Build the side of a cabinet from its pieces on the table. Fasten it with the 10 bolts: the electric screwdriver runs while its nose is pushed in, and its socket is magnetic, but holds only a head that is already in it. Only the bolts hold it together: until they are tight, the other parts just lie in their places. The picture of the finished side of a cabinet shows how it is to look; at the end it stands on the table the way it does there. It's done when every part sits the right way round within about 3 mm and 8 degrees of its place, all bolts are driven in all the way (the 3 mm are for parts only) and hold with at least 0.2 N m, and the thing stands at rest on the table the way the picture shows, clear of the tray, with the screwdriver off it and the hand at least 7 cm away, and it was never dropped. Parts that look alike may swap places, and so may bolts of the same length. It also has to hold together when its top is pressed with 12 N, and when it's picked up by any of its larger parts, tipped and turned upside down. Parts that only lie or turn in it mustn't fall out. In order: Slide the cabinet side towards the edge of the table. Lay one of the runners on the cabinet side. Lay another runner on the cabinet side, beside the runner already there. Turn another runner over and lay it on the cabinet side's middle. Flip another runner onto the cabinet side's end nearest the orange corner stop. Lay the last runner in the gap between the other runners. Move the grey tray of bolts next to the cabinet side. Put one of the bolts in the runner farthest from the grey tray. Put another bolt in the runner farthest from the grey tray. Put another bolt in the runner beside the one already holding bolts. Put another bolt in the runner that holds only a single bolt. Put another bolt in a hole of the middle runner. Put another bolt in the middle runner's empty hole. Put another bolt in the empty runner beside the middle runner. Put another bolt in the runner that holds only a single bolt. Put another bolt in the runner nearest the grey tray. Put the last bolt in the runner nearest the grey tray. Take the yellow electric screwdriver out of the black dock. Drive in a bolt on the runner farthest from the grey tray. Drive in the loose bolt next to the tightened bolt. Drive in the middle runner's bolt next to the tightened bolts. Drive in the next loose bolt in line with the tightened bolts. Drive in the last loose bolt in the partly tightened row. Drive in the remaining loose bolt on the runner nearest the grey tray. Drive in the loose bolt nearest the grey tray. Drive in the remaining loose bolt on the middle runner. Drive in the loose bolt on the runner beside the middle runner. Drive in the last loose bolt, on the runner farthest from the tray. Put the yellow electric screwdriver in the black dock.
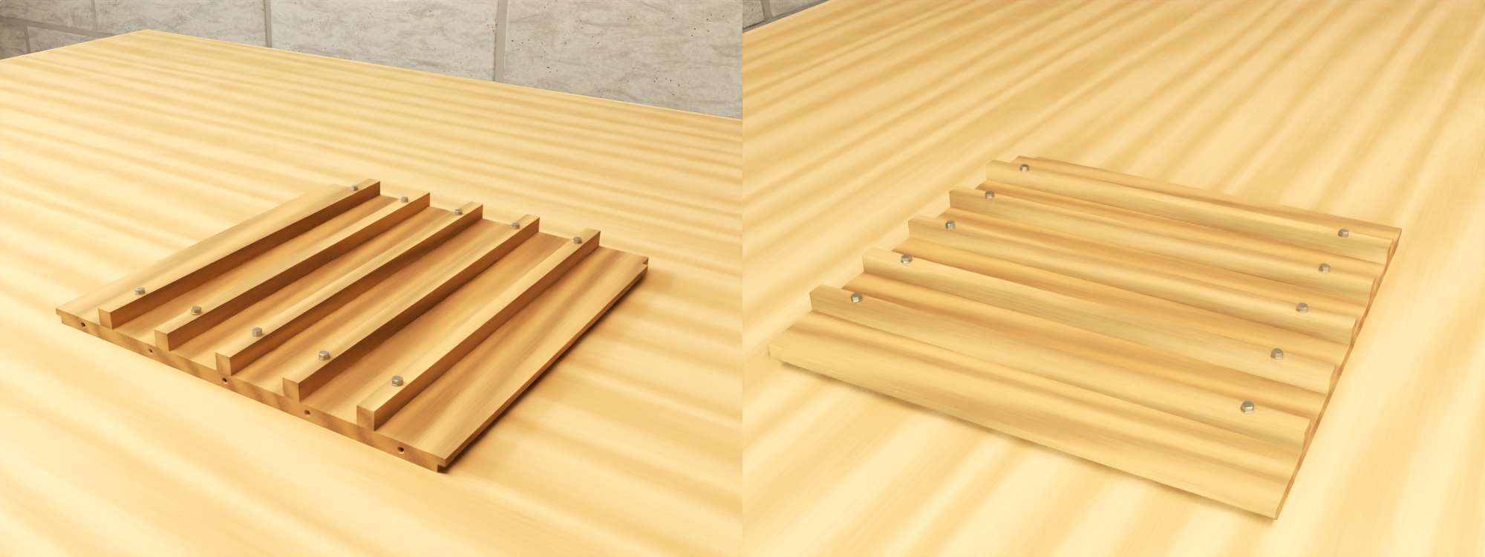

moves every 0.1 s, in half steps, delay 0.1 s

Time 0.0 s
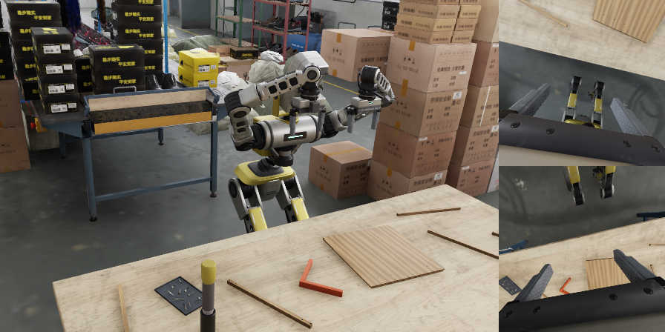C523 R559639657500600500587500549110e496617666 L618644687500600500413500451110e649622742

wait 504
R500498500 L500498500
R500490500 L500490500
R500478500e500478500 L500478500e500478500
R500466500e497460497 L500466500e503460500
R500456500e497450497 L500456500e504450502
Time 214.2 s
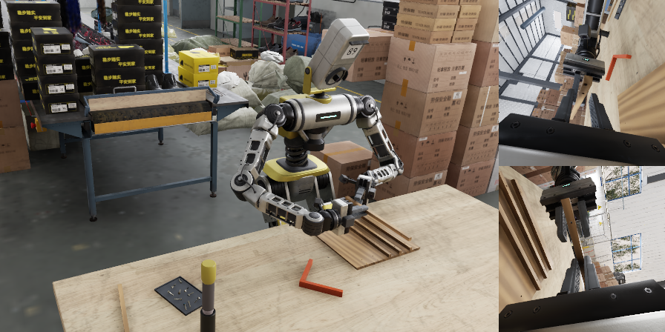C523 R608684600587500549500400500009e506677619 L602685610461500408500600500028e664694719

L514500509
R500500500499500501500 L531498509500500500507
R499500501498500504500 L551494507
R491504505494500511500 L565486493500500500519
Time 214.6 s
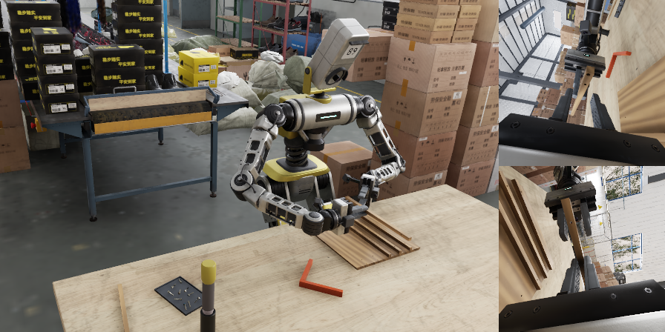C523 R608684599587501549501400500009e506676619 L607684611461500408500600501035e666693721

R484510512487500521500 L573482472501500499500
R477518519481500535500 L573482472509500495508
R473524526476500545500 L574486493520498489500
R471528528474500548500 L572490523531494484500
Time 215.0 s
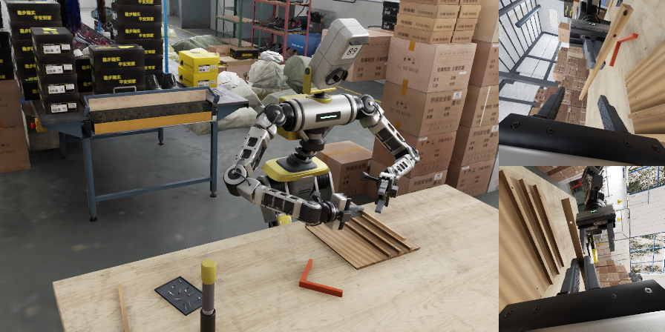C523 R604687603585524548521403511009e499671618 L623681607461506408503600505060e679682720

R471530525472498549500 L571494551542492477500e580362520
R471530525472498549500 L572500569546492473500
R473528526472500549500 L575506578550492471500e543378542
R473530526473500550500 L575512581551492473500
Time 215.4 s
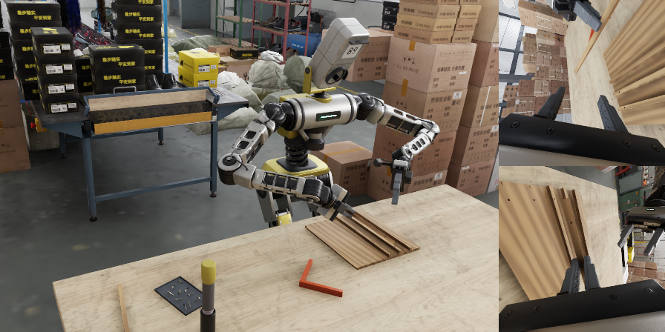C523 R598694609568562539554422531009e493659614 L639680619471540413518592536060e696654724

R471532525472500552500 L572514584551494473500
R473534523472500552500 L570518582552494470500
R473534521472500552500 L572522581552494470500
R471534519473500550500 L573524579553494471500
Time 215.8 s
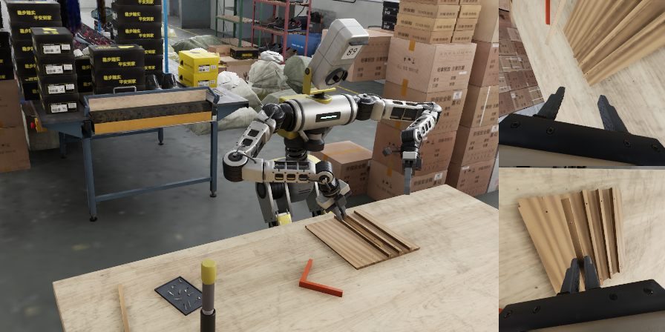C523 R592701614538590522578456544009e498654610 L655683637488574434532566568060e699637734

R474534519474500548500 L570524579551492473500
R477534516476498542500 L563522575547492474500
R484538512481500532500 L557522568542494477500
R490544507488500520500 L541518549530496482500
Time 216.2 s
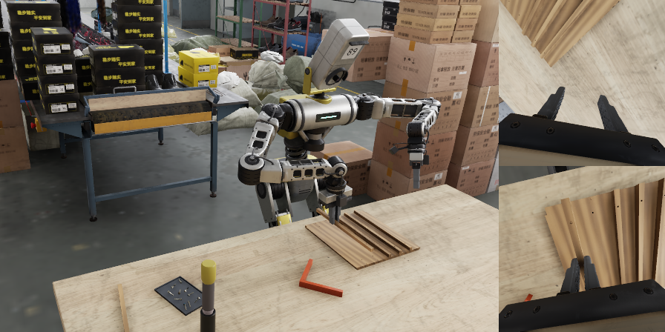C523 R586709618506600504587493549009e510655605 L670687654507593465537531588060e699633737

R496544504496500510500e516510502 L524510525516498490500
R499538501 L510504507507500496500
R500526500
R500516500
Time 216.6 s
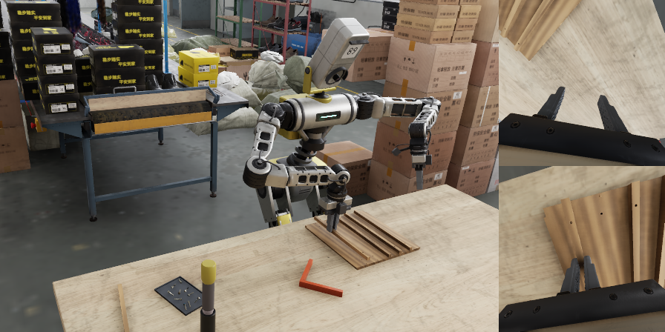C523 R585718618499600500587501549009e515657605 L674689659513596475537518591060e699632737

hold
hold
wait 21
R500502500
R500504503
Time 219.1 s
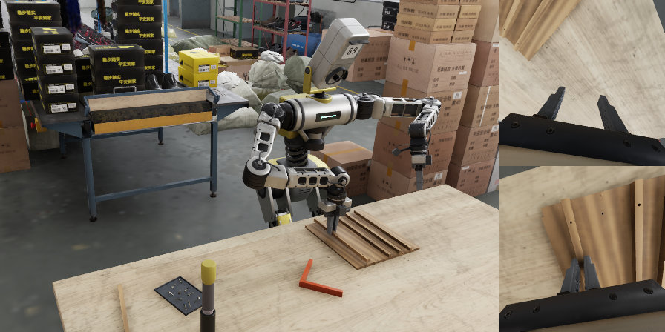C523 R585719618499600500587501549009e515658606 L674689659513596475537518591060e699633737

R500506503
R500506500
R500506500
R500506500
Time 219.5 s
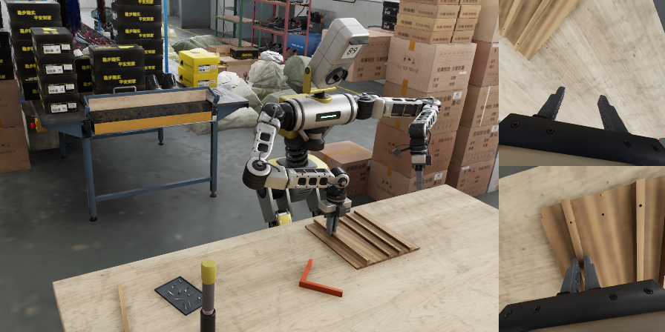C523 R585720619499600500587501549009e515659606 L674689659513596475537518591060e699633737

R501504499
R501502499500498500500
R501502499
R501504501501502499500
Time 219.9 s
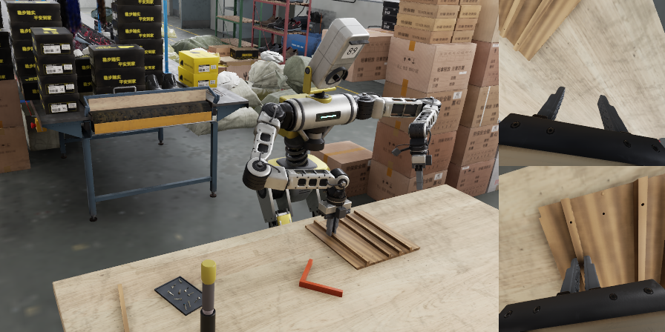C523 R586721618499600500587501549009e515659606 L674689659513596475537518591060e699633737

hold
R500502503500498500500
R499504501
R496504501500500500500
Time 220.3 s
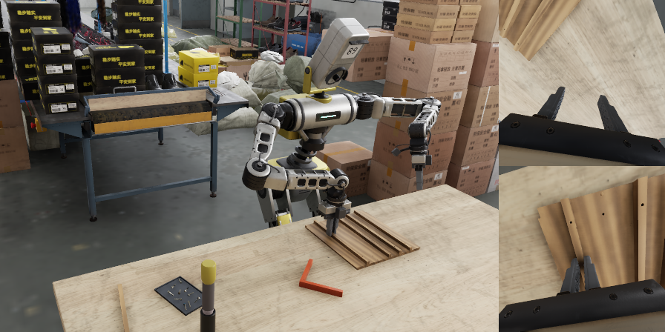C523 R586721619500600500587500549009e515659606 L674689659513596475537518591060e699633737

R497504500
R497506497500498500500
R499506499
hold
R500506500
R500506500500500500500
hold
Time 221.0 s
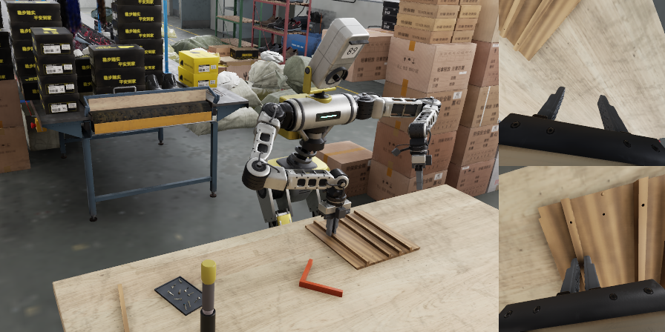C523 R585721619500600500587500549009e515659606 L674689659513596475537518591060e699633737

hold
Re494562531
hold
hold
hold
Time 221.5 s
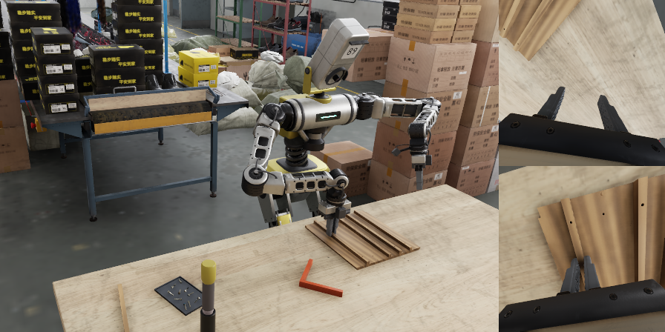C523 R586721619500600500587500549009e514667610 L674689659513596475537518591060e699633737

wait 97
R499506501500500500514
R499506501500500500511
hold
hold
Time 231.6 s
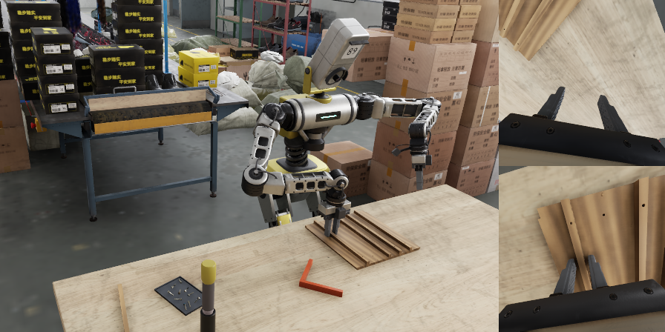C523 R585722619500600501587500549020e514667610 L674689659513596475537518591060e699633737

R499494499
R500484500
R501468499
R501450499
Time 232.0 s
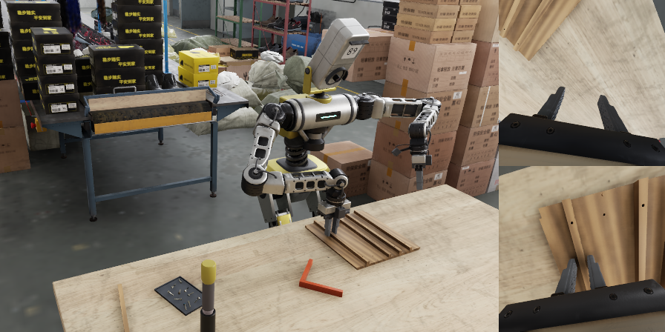C523 R585720619500600500587500549020e514666610 L674689659513596475537518591060e699633737

R492436494497500494500
R478428488496500487500
R464424479495500477500
R453424471492500469500
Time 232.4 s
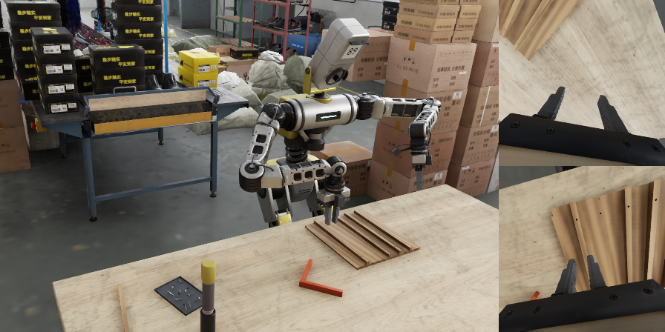C523 R583707617505600498587496549020e509661608 L674689659513596475537518591060e699633737

R444428468489500466500
R443434466489500466500
R452450474492500474500
R468468481495500483500
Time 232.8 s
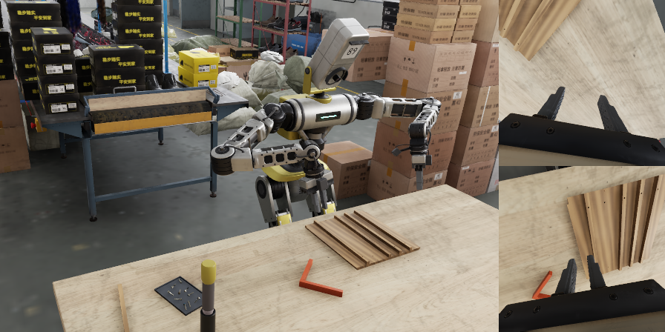C523 R570690610532594490584477550020e479646619 L674689659513596475537518591060e699633737

R485484490497500491500
R493496496500500497500
R499500499
hold
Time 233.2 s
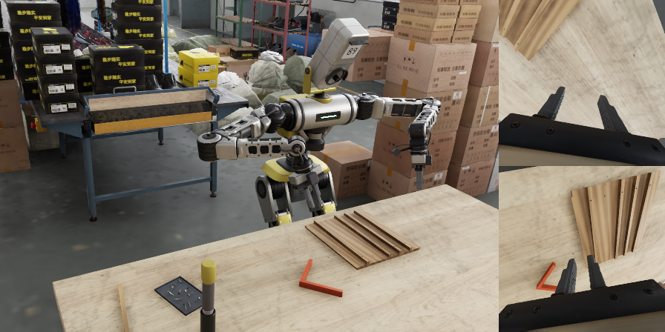C523 R567687608537592489582473551020e475643622 L674689659513596475537518591060e699633737

hold
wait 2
L499500499 B497500496
R492500500500502500500 L495500491500502500500 B489500487
R477500502500506500500 L488500481500506500500 B479500473
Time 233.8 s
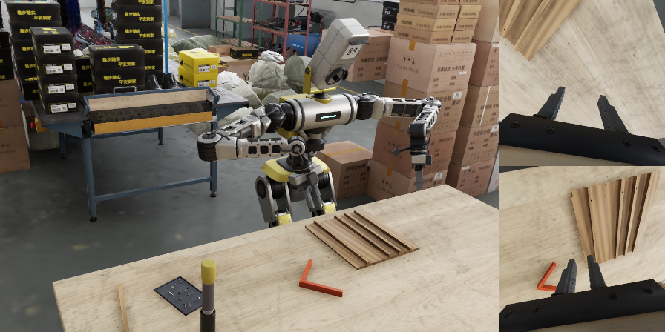C523 R567687608537592489582473550020e475643623 L674689659513596475538518591060e699633737

R463500505499510499500 L479498470500510500500 B469501460
R459500506499510499500 L474498464500510500500 B461502449
R462498506500510500500 L474500467499510499500 B454503440
R466498508500510500500 L474500473499510499500e495494463 B448503433
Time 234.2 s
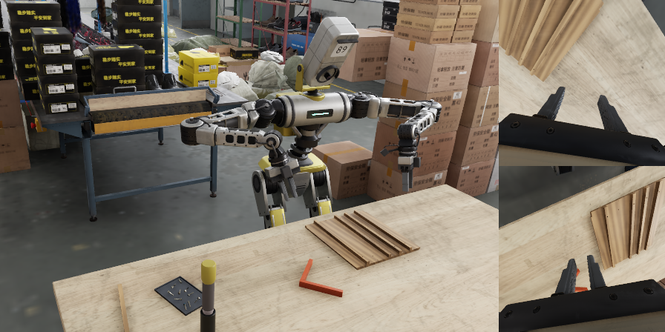C523 R543687621535592483590473535020e454637652 L657689653509596474553518583060e695633726

R470500509500508500500e484470532 L476498478500508500500 B445503428
R479500509500506500500 L482498484499506501500e493498476 B443504426
R489500505 L489502491 B444504427
L497496497 B446504430
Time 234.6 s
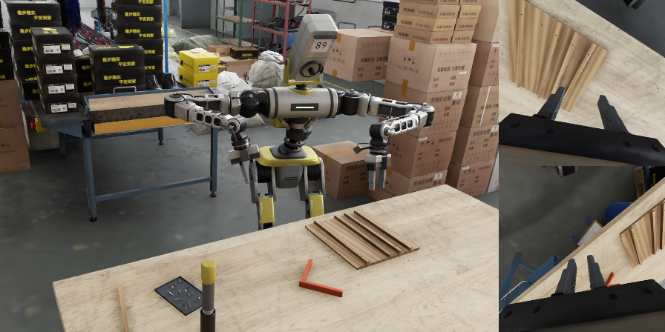C523 R509687654529592474596473509020e432631708 L627690653501596473574518565060e683633714

R504500499 L506500503 B451503435
R511502492500496500500 L514502506500498500500 B457503443
R519502485500494500500 L522502509500494500500 B464502453
R524502482501492501500e504524460 L531502512500492500500 B473501464
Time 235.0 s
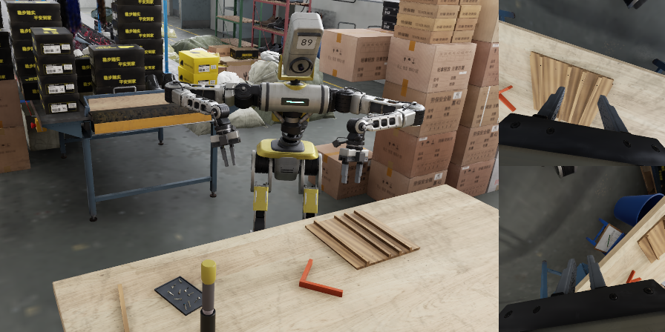C523 R490686688524592468596472491020e426632756 L606689664495596472585518549060e673633712

R529500478501492501500 L535500513500490500500 B483500477
R530502474500490500500 L539502515500490500500 B493500490
R532502472500490500500 L541504516501490499500
R526500478500492500500 L534502515500492500500
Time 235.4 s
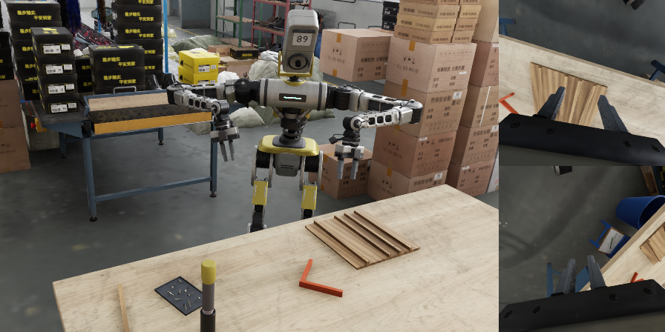C523 R490687697523592468596473490020e426638765 L606689672495596472585518549060e674632719

R516500488500494500500 L521500510500494500500
R507500496
L504500502
R501500499
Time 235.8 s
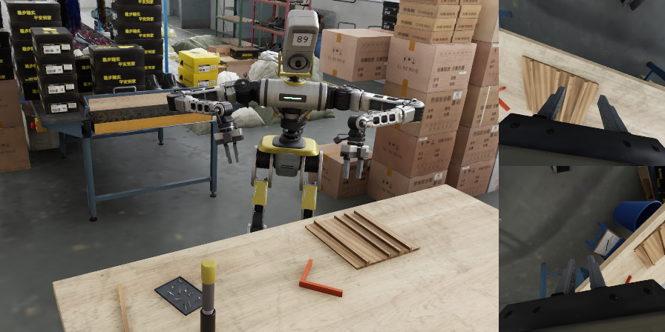C523 R494687693524592469596473494020e428643758 L611689674497596472583518553060e677632723

L500500500
hold
hold
hold
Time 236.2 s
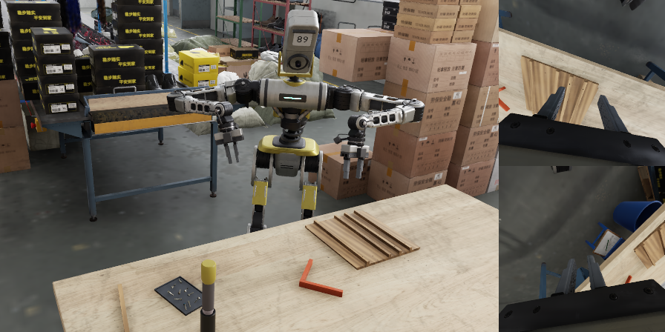C523 R495687693524592469596473494020e428643758 L612689674497596472583518553060e677632724

hold
B502500498
R497500503 L496500498500502500500 B507500492
R490500507500504500500 L487500493500504500500 B515500483
R481502512500506500500 L476502487500506500500 B525499472
R478502515500508500500 L471502484500508500500 B533499463
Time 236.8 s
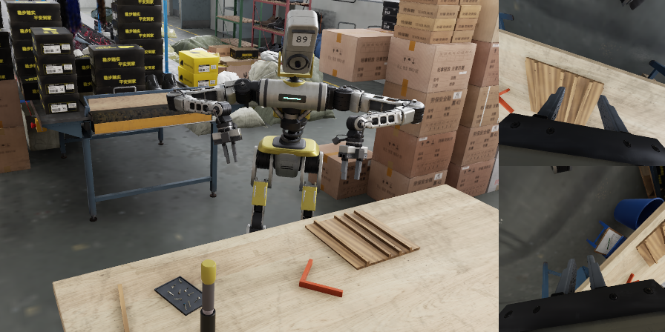C523 R491686693523592468596473491020e427642760 L607689669496596472585518549060e674632716

R478500518500508500500 L469500485500508500500 B540498455
R483500519500508500500 L472500488500508500500 B547498447
R484502518501508499500 L473500490500508500500 B553497440
R486502517501506499500 L475500491500506500500 B559497434
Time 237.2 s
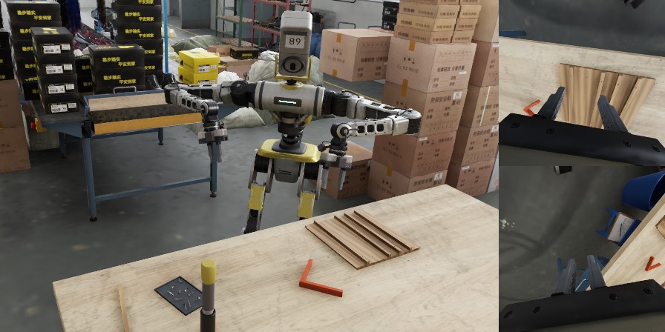C523 R474686690516592464592473472020e422637768 L583689644490596473593518532060e657632679

R488500517500506500500 L476500495500506500500 B563496429
R491500514500506500500 L480500497 B566495425
R493502513 L484500498500504500500 B567495423
R496502510500502500500 L487500501 B568495422
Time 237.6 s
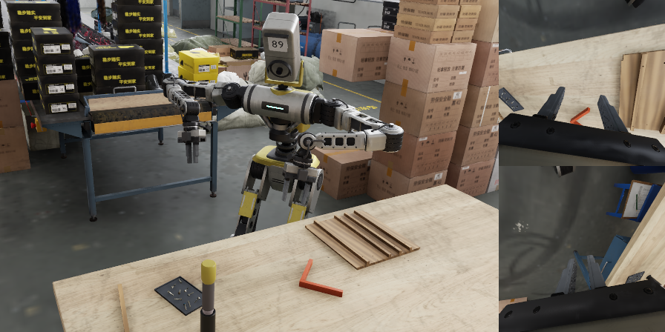C523 R450686687507592461582473449020e420632775 L543689614484596477598518507060e624632630

R498500507500502500500 L493500501500502500500 B569495422
B568495423
R500500500 L500500500 B565495425
R502500496500498500500 L506498500 B562496429
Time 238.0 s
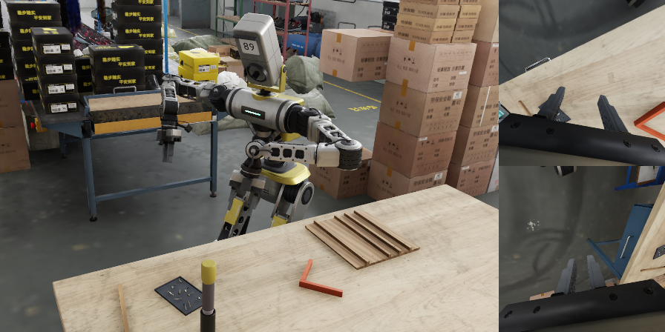C523 R421687687496592461564473428020e417630781 L491690591478596482596518479060e567633580

R500500492 L510498499500498500500 B558497434
R499500487500496500500 L513500496500496500500 B553497441
R500500486500494500500 L517500495500494500500 B546497448
R499498484500494500500 L520498495500494500500 B539498455
